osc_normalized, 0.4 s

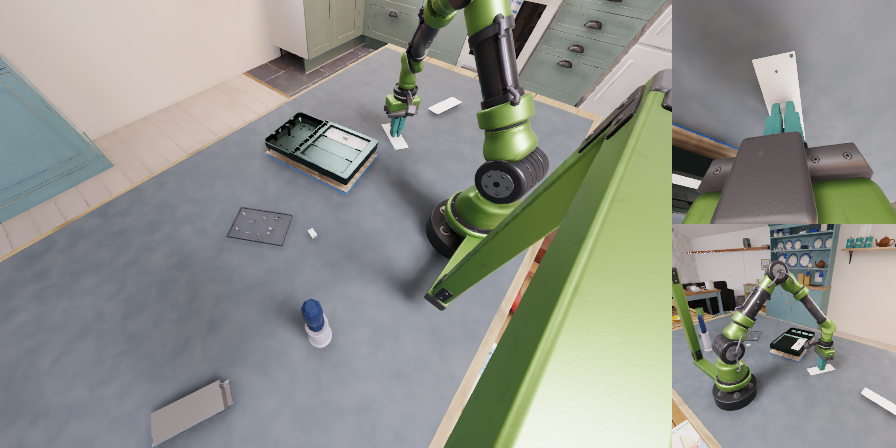R 351 -222 16, 0 0 -100, -58 -82 0, 7. Camera 27 448 533, 36 -41 -84, -75 -67 0

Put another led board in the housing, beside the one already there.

[0.005, 0.004, 0.059, -0.005, 0.003, -0.001, 1.00]
